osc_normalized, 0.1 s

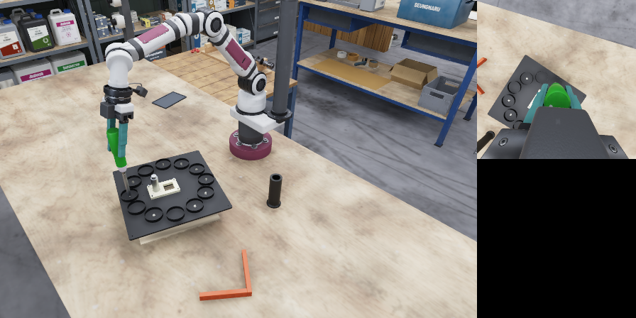R 535 21 263, 27 5 -96, 18 -98 0, 34. Camera 798 796 810, -54 -58 -61, -74 67 1

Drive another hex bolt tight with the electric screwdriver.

[0.000, 0.000, -0.003, 0.000, 0.000, 0.000, 0.39]
